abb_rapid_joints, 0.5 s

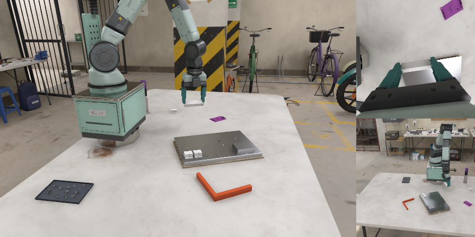R joints -31 30 -15 129 33 27 52, 333 109 933, -6 11 -99, 91 43 -1, 76. Camera 550 -932 1271, -25 89 -37, 97 26 -2
MoveAbsJ [-30.7,29.9,-14.7,129.2,33.3,26.8,52.4], vmax, fine, tool0;
g_MoveTo 75.6;

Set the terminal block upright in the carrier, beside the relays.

MoveAbsJ [-3.4,36.8,-7.1,120.6,42.5,46.8,25.4], vmax, fine, tool0;
g_MoveTo 72.0;
